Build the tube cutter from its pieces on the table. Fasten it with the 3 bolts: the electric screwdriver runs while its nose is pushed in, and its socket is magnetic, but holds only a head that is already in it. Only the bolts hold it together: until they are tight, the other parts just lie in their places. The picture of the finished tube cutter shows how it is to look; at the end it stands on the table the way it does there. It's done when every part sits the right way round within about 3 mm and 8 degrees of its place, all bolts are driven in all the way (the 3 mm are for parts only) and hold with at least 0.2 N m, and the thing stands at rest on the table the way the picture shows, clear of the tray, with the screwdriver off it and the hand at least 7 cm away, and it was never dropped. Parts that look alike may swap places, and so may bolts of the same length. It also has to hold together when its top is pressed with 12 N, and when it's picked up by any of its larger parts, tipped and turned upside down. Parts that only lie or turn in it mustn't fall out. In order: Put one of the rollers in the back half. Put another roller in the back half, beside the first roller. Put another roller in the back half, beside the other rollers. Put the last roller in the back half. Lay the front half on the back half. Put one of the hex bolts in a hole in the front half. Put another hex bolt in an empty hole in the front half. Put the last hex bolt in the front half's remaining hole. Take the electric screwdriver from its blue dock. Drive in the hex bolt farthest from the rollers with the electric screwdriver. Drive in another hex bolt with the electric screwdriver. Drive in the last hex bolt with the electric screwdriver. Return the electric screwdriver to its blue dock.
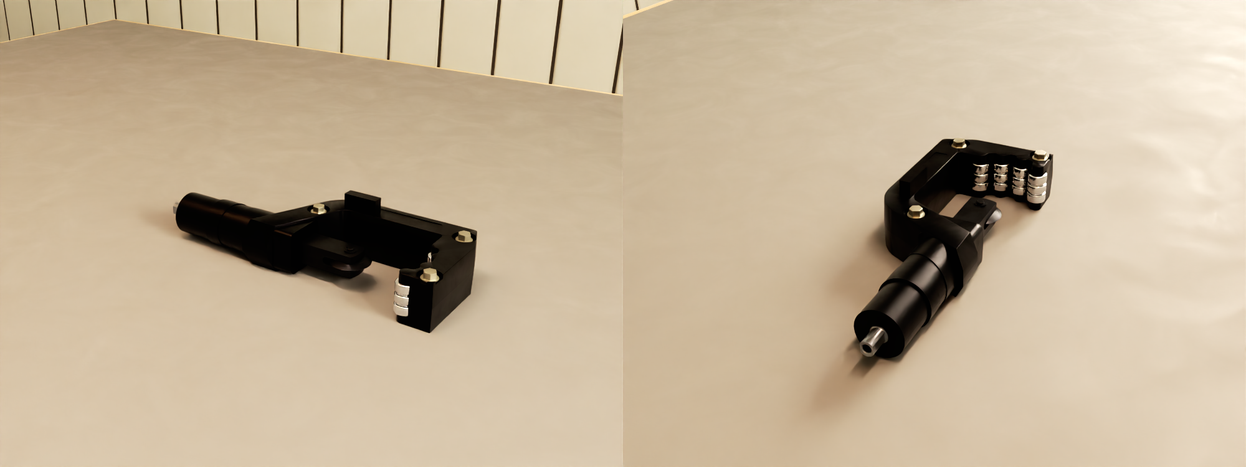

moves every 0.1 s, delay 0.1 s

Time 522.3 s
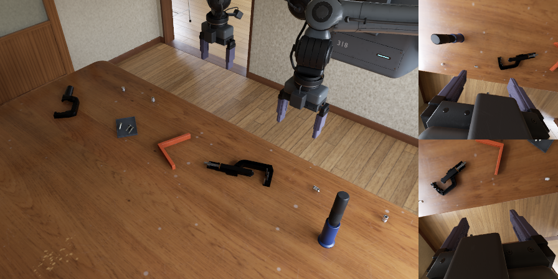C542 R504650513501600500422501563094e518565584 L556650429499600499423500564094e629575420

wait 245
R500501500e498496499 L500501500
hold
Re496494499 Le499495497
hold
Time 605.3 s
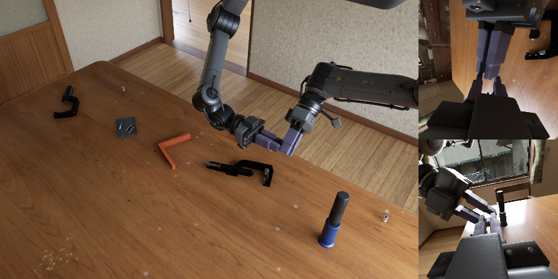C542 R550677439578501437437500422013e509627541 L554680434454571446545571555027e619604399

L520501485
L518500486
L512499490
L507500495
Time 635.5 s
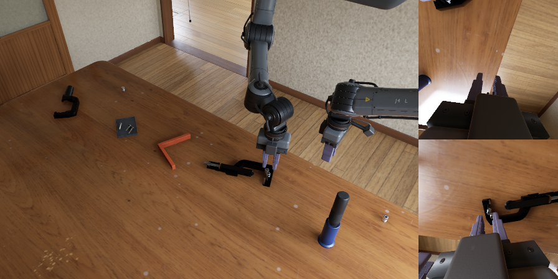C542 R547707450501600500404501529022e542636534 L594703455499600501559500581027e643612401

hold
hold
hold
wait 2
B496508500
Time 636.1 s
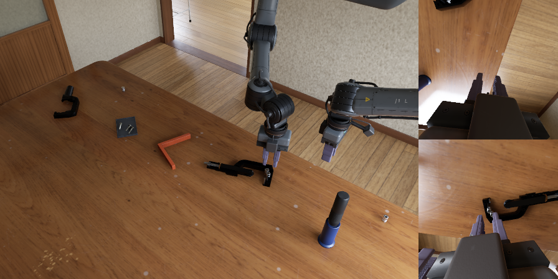C542 R547706450501600500404501529022e542636534 L594703455499600501559500581027e643612401

B489521500
B483533500
B480537500
R500500500 B482533500
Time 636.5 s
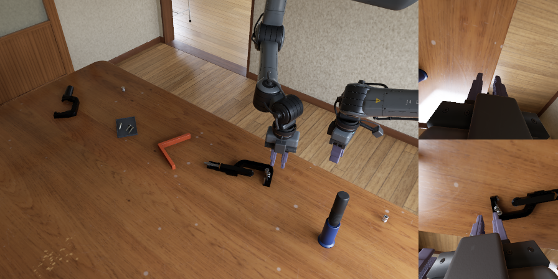C542 R559706448501600500404501529022e556636531 L605703453499600501559500581027e656612398

B489522500
hold
hold
hold
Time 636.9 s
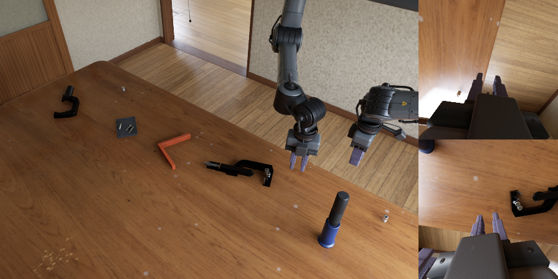C542 R567706446500600500404501529022e562636530 L614703451499600501559500581027e662612397

hold
hold
hold
hold
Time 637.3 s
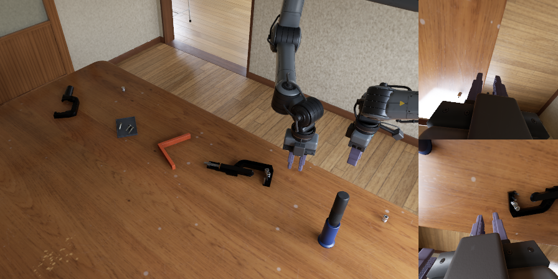C542 R567706446501600500404501529022e562636530 L613703451499600501559500581027e662612397

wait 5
L500500499500499500514
L503500491500496500500
L508501481500491500500
L513502469500484500500
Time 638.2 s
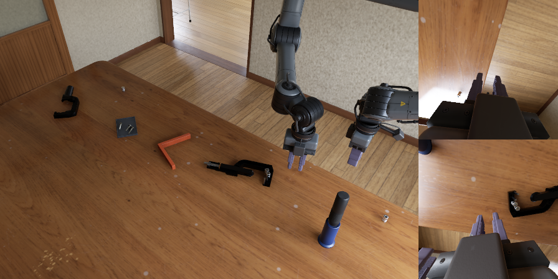C542 R567706446501600500404501529022e562636530 L614703449499600501555500584035e666610395

L515503460500479500500
L516503453500477500500
L516503451500475500500
L516504453500472500500e529481493
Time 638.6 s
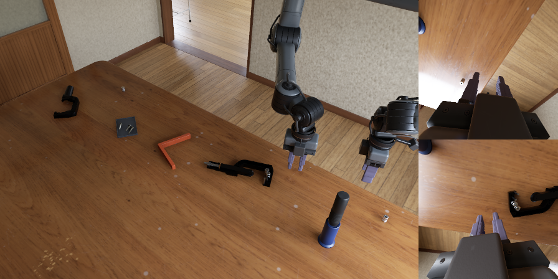C542 R567706446501600500404501529022e562636530 L621705430499600500526500597041e681603391

L515506457500472501500
L512512463500480501500
L511520472500491500500
L506520485500497500500
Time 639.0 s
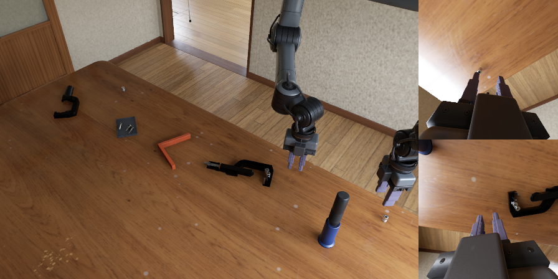C542 R567706446501600500404501529022e562636530 L627709412498600500491500600041e688599391

L502516496
L500509500
hold
hold
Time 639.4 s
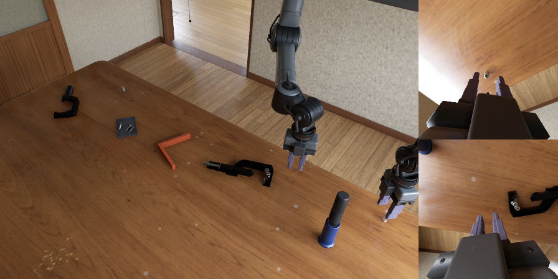C542 R567706446501600500404501529022e562636530 L628715410498600500490500599041e688600392

hold
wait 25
L500502500500500500486
L500509499
L500514499
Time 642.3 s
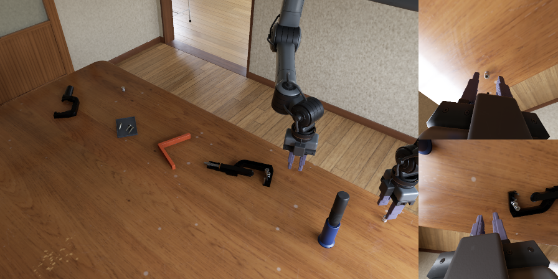C542 R567706446501600500404501529022e562636530 L628715410498600500490500599041e687601392

L501515500
L500513500
L500511499
L500508499
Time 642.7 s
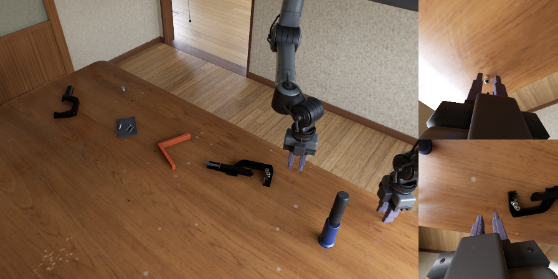C542 R567706446501600500404501529022e562636530 L628722410498600500490500600027e685604393

hold
L500501500
L500500499500500500473
hold
